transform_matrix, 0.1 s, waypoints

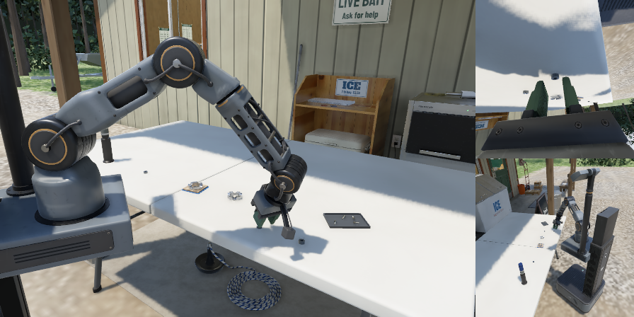R 521 -88 42, -4 51 -86, -100 -8 0, 28. Base. Camera 154 -773 475, 37 87 -32, 92 -39 0
matrix: 0.069 -0.997 -0.043 0.521 -0.856 -0.081 0.510 -0.088 -0.512 0.002 -0.859 0.042; gripper: 0.028
base: 0.000 0.000 0.000

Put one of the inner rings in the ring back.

matrix: 0.054 -0.997 -0.061 0.520 -0.643 -0.081 0.761 -0.081 -0.764 -0.002 -0.645 0.038
base: 0.000 0.000 0.001
